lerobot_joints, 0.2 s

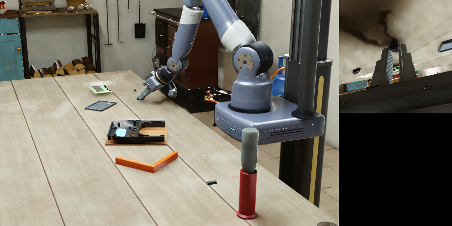R joints 57 46 116 -11 -28 5, 341 -390 21, 48 -55 -68, 76 65 0, 12. Torso joints 430. Base. Camera 966 1583 604, -34 -89 -30, -94 35 -1
{"j1.pos": 56.6, "j2.pos": 45.5, "j3.pos": 115.7, "j4.pos": -11.2, "j5.pos": -28.3, "j6.pos": 5.0, "grip.pos": 11, "t1.pos": 430.0, "forward.pos": 0.0, "left.pos": 0.0, "turn_left.pos": 0.0}

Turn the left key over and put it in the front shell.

{"j1.pos": 55.7, "j2.pos": 41.9, "j3.pos": 116.3, "j4.pos": -11.6, "j5.pos": -24.8, "j6.pos": 4.8, "grip.pos": 9, "t1.pos": 430.1, "forward.pos": 0.0, "left.pos": 0.0, "turn_left.pos": 0.0}
